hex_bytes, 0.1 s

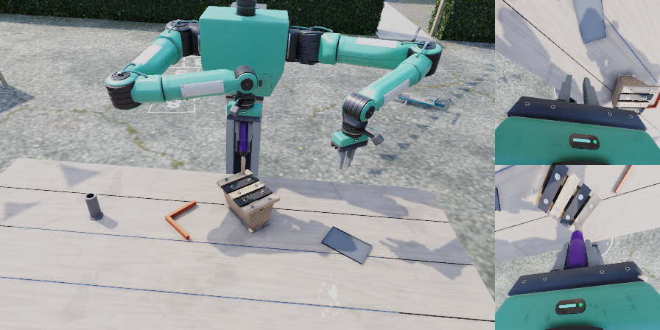R 12 615 1008, 1 100 0, -99 1 15, 29. L 344 647 909, 0 100 1, -90 0 -44, 22. Base. Camera 1659, 2 59 81, 100 -4 0

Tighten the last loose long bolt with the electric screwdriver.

80480380D800800800FEF800800800800800800CAB800800800
